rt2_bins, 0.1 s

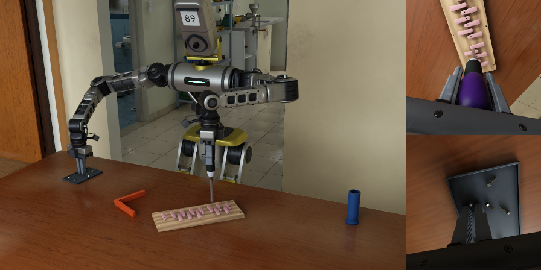R 370 -445 15, 0 0 -100, 12 99 0, 7. L 472 235 220, 0 0 -100, -97 -26 0, 34. Base. Camera 1817 891 829, -84 -43 -33, -45 89 -2

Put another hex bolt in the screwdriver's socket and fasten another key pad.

0 128 128 128 128 128 128 246 128 128 128 128 128 128 199 128 128 128
